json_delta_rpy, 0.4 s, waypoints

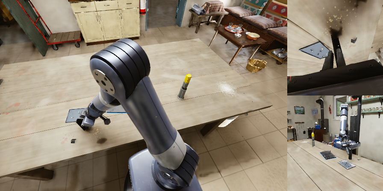R 390 378 68, 15 60 -79, -97 25 0, 13. Base. Camera 14 135 689, 60 -16 -78, -25 -97 0

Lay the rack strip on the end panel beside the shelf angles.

{"arm": {"position": {"x": 0.1, "y": 0.0, "z": -0.7}, "grip": 0.02}, "base": {"forward": 0.1, "left": 0.2, "turn_left": 0.0}}
